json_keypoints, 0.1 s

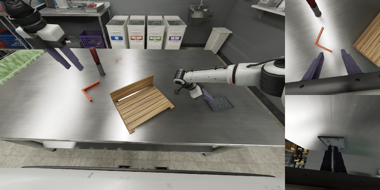R 507 -393 52, -7 -83 -56, 100 -9 0, 6. L 514 329 255, 20 -4 -98, -17 -98 1, 56. Base. Head 2 51. Camera 146 2 511, 63 2 -78, 3 -100 0
{"right": {"points": [516.0, -294.0, 118.8, 494.3, -392.1, 51.9, 520.2, -394.3, 51.9]}, "left": {"points": [489.7, 334.3, 372.6, 507.3, 291.6, 255.4, 520.6, 366.6, 254.9]}, "base": [0.0, 0.0, 0.000], "head": [0.029, 0.888]}

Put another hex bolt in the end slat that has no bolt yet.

{"right": {"points": [503.5, -255.5, 140.5, 488.5, -344.8, 61.2, 508.4, -345.9, 61.1]}, "left": {"points": [489.7, 334.3, 372.5, 507.3, 291.7, 255.3, 520.6, 366.7, 254.8]}, "head": [0.028, 0.888]}
